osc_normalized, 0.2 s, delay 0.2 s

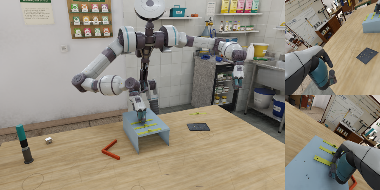R 600 -262 138, 9 -1 -100, 99 -8 9, 0, tips 25 46 133, 28 69 135, 8 56 79. L 615 451 275, 0 0 -100, -87 50 0, 1, tips 24 -43 133, 27 -74 135, 9 -54 92. Base. Camera 1628 -609 752, -88 31 -37, 33 94 -1

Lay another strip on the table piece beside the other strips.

[-0.009, -0.001, -0.001, 0.000, 0.000, 0.000, 0.99, 0.000, 0.000, 0.000, 0.000, 0.000, 0.000, 0.000, 0.000, 0.000, 0.000, 0.000, 0.000, 0.000, 0.000, 0.000, 0.98, 0.000, 0.000, 0.000, 0.000, 0.000, 0.000, 0.000, 0.000, 0.000, 0.000, 0.000, 0.000]
